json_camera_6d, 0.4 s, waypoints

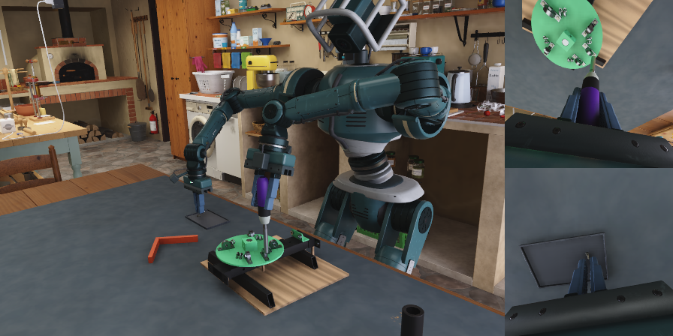R -188 147 1521, 5 96 27, -67 -17 72, 7. L 23 81 980, -18 98 0, 76 14 -64, 29. Base. Camera 584, -5 -96 -28
{"right": {"position": [-0.188, 0.147, 1.521], "rotation": [-0.741, 0.218, -0.635, -0.670, -0.171, 0.723], "gripper": 0.007}, "left": {"position": [0.023, 0.081, 0.980], "rotation": [0.628, 0.115, 0.770, 0.757, 0.142, -0.638], "gripper": 0.029}, "base": [0.000, 0.000, 0.000]}

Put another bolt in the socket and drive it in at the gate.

{"right": {"position": [-0.188, 0.148, 1.521], "rotation": [-0.741, 0.218, -0.635, -0.670, -0.171, 0.723], "gripper": 0.009}, "left": {"position": [0.022, 0.075, 0.978], "rotation": [0.628, 0.115, 0.769, 0.756, 0.142, -0.639], "gripper": 0.000}, "base": [0.000, 0.000, 0.000]}
